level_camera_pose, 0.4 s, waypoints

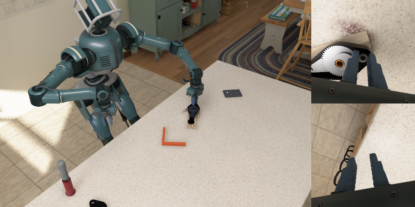R -300 1066 1231, 0 100 1, 100 0 -4, 24. L 196 1137 1485, -2 100 0, 70 1 72, 16. Base. Camera 1199, -2 61 79, 100 4 0
R425767558500600501600500496024 L549784621498600500570501572016 B500500500

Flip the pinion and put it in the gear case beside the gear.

L549784621498600500570501572031
